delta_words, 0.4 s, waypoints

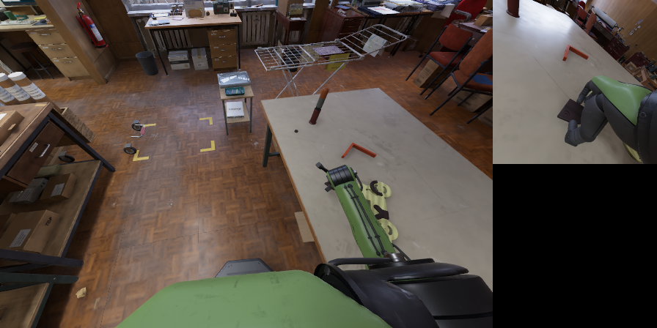R 395 664 360, -1 100 2, 85 0 52, 24, tips 16 20 107, 17 73 107, 6 45 63, -10 44 56. Base. Head -5 54. Camera 1467, 0 81 59, 100 0 0

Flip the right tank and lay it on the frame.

R right 51 down 1 near 4 tipaway 2 cw 16 close 15t501517495i503484493m500499502r500500500 B500500500
